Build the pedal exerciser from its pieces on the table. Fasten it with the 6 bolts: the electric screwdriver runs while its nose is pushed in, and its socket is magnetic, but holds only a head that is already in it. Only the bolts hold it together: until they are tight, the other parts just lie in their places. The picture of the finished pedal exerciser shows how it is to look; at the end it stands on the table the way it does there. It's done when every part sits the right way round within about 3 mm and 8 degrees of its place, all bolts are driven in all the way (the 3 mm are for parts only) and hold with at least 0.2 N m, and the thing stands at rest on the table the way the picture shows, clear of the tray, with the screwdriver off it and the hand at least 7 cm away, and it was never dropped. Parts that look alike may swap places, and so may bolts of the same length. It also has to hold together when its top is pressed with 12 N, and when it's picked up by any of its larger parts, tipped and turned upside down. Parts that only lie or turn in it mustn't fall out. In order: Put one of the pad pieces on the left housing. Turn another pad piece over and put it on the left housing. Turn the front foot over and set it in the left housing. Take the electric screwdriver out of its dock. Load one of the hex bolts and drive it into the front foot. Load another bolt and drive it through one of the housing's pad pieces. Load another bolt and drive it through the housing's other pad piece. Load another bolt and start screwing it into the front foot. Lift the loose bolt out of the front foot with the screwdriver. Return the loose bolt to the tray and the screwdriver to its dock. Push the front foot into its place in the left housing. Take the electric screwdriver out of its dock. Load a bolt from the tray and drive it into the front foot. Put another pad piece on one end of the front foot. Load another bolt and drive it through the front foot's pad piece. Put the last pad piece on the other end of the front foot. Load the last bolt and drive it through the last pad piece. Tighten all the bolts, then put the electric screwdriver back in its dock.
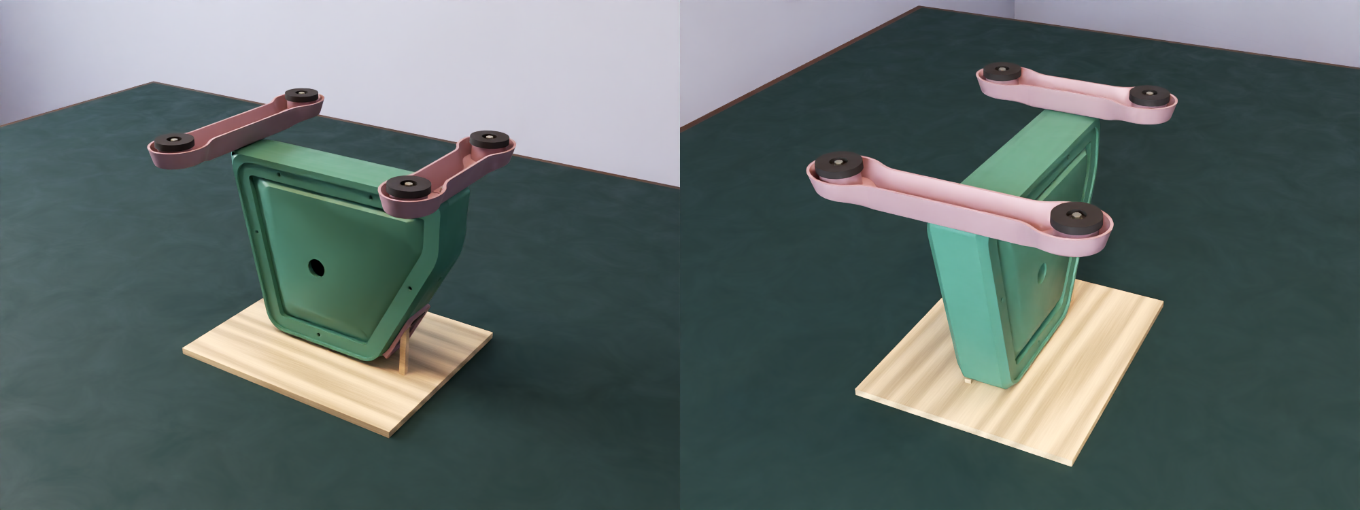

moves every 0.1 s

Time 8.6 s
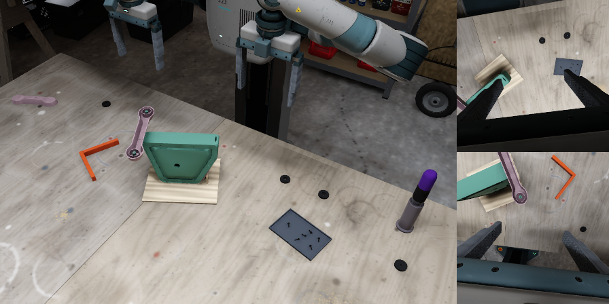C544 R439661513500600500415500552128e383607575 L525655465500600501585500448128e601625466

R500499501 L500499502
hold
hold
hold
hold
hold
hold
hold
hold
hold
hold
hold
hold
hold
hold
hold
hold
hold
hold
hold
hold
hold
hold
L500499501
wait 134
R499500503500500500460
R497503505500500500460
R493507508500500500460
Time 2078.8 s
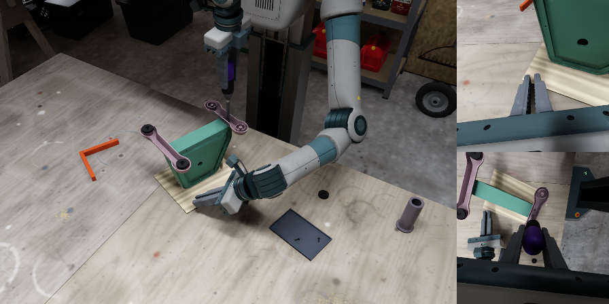C544 R502659485501600509559492580033e433579527 L479733442429564528536500593008e588695484

hold
hold
hold
L500499501
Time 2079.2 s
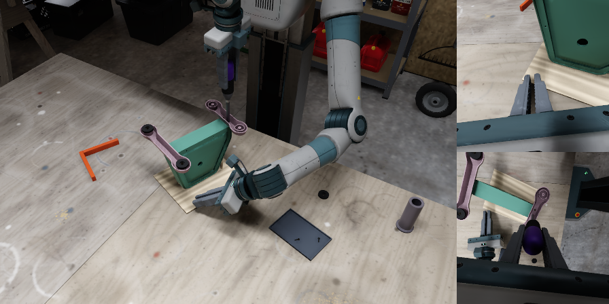C544 R502659485501600509559492580033e433579527 L479733442429564528536500593008e588695484

hold
hold
hold
hold
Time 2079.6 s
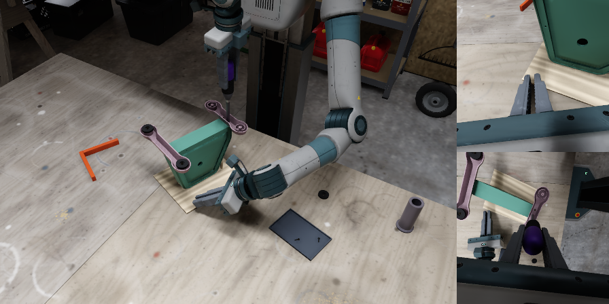C544 R502660485500600509559493580033e433579527 L480733442429564528536500593008e588695484

hold
hold
hold
hold
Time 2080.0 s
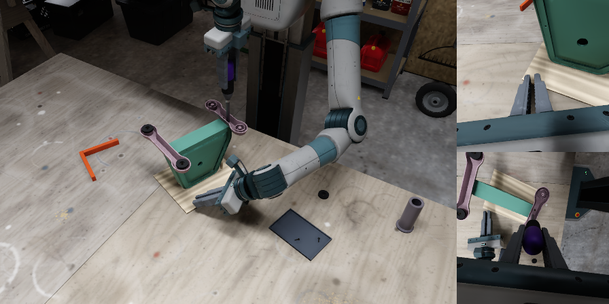C544 R502659485500600509559492580033e433579527 L480733442429564528536500593008e588695484

hold
hold
hold
hold
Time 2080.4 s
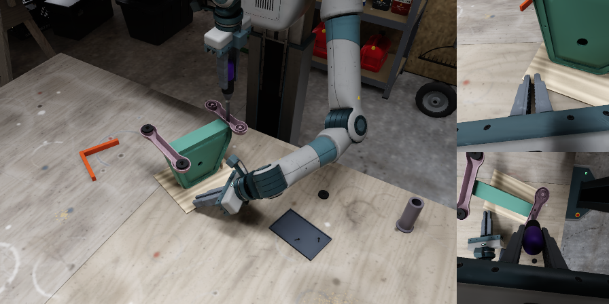C544 R502660485500600509559493580033e433579527 L480733442429564528536500593008e588695484

hold
hold
hold
hold
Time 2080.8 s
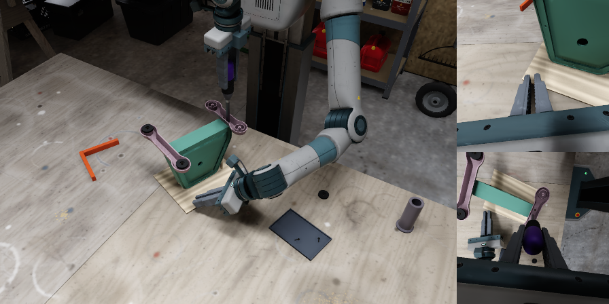C544 R502659485500600509559492580033e433579527 L480733442429564528536500593008e588695484

hold
hold
hold
hold
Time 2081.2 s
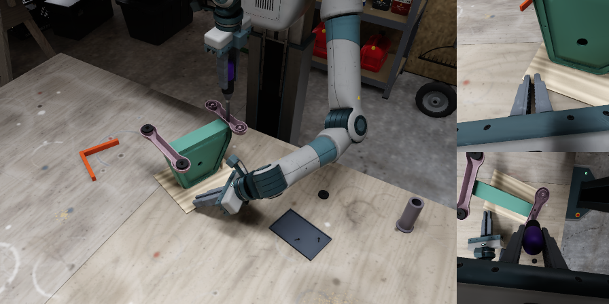C544 R502660485500600509559493580033e433579527 L480733442429564528536500593008e588695484

hold
hold
hold
L496499502
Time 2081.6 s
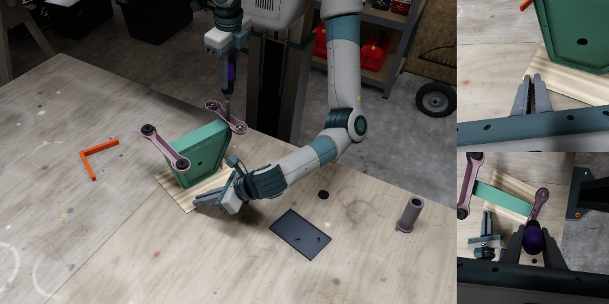C544 R502659485500600509559493580033e433579527 L480733442429564528536500593008e588695484

L492500504
L486501507
L482502509
L481503511
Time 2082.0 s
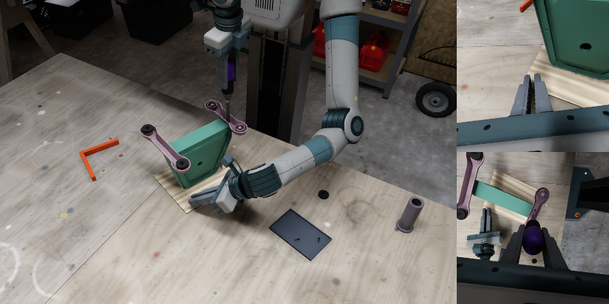C544 R502660485500600509559492580033e433579527 L475734444429564528536500593008e585696485

L483505510
L489507508
R500501502 L494508504
R500500502 L498508502
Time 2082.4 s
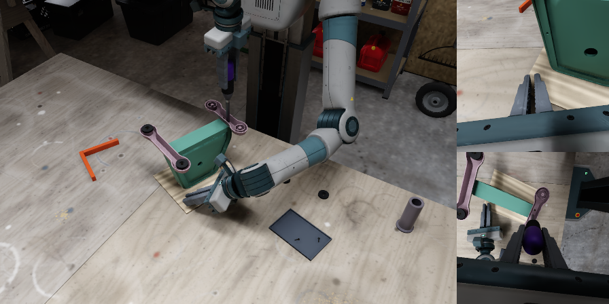C544 R502660485500600509559493580033e433579527 L472736446429564528536500593008e583697485

L499508501
L500507501
L500506501
L500505501
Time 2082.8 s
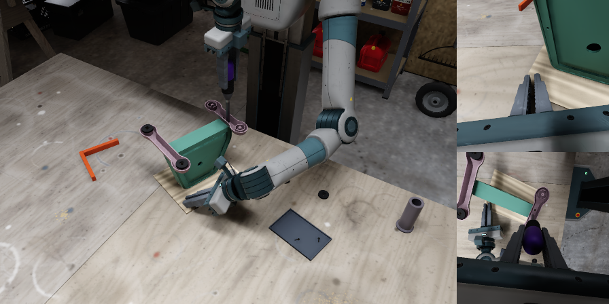C544 R502659485500600509559493580033e433578527 L472738446428564528536500593008e582697486

L501505501500500500500
hold
hold
hold
